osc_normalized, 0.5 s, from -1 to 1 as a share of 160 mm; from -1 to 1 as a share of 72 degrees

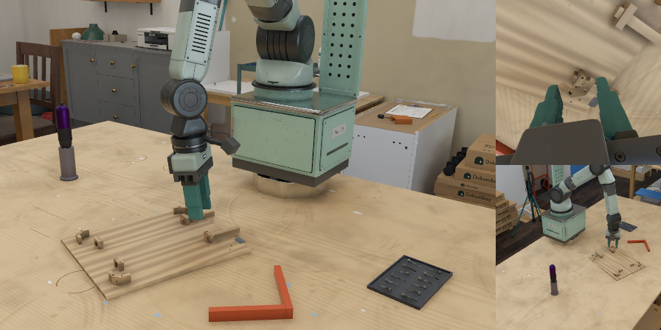R 393 21 78, -5 12 -99, -93 -36 1, 40. Camera 1094 614 485, -78 -53 -33, -57 82 2

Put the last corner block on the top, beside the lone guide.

[-0.057, 0.338, -0.061, -0.296, -0.129, 0.047, 0.29]
